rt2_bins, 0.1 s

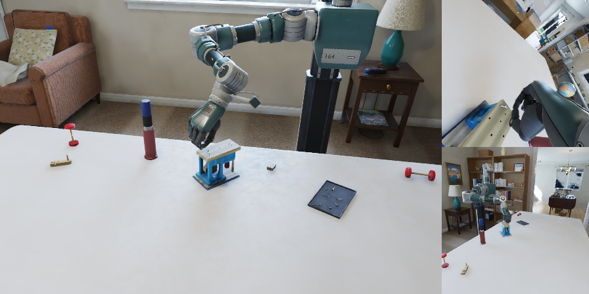R 561 -413 126, -9 -16 -98, 86 -50 0, 0, tips 17 39 106, 19 51 108, 7 44 73, -10 41 64, -21 39 58. Base. Camera 1442 -235 662, -85 -12 -51, -15 99 1

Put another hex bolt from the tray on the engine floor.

0 127 128 125 129 128 124 255 128 128 128 128 128 128 128 128 128 128 128 128 128 128 128 128 128 128
